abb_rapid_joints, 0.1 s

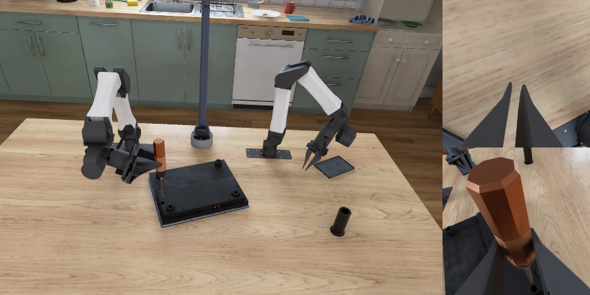R joints 2 19 93 64 21 93, 420 -114 223, -1 93 -36, 100 1 1, 31. L joints -68 -1 130 69 73 83, 208 423 51, 16 -38 -91, -47 -84 27, 11. Camera 1206 47 850, -81 3 -58, 0 100 5
T_ROB_R: MoveAbsJ [1.7,19.4,92.7,64.5,21.3,93.2], vmax, fine, tool0;
T_ROB_R: g_MoveTo 31.4;
T_ROB_L: MoveAbsJ [-68.2,-1.2,129.9,69.1,73.1,82.7], vmax, fine, tool0;
T_ROB_L: g_MoveTo 11.0;

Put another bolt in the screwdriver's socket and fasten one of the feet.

T_ROB_R: MoveAbsJ [1.1,19.8,93.9,63.1,21.7,93.4], vmax, fine, tool0;
T_ROB_R: g_MoveTo 21.4;
T_ROB_L: MoveAbsJ [-73.2,-1.8,128.4,65.8,78.5,88.4], vmax, fine, tool0;
